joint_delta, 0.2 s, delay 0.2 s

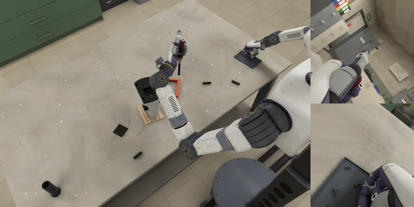R joints 66 66 -106 75 104 -13 -8, 559 -450 -3, 0 11 -99, 99 14 2, 0, tips 18 41 105, 19 55 107, 6 45 63, -10 42 56, -22 42 51. L joints 28 17 -2 101 104 -65 38, 534 90 422, -34 -93 16, -94 33 -11, 0, tips 66 -95 79, 22 -42 80, 5 -41 77, -12 -37 73, -29 -47 75. Torso joints 718. Base. Camera -72 686 1165, 49 -30 -81, -59 -80 -6

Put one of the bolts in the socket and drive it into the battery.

R508504495506490496511500t501503499i500497499m500500501r500501500l501499501 L501501499501499500501500t498499501i500501496m500500494r500499496l500500498 B500500500
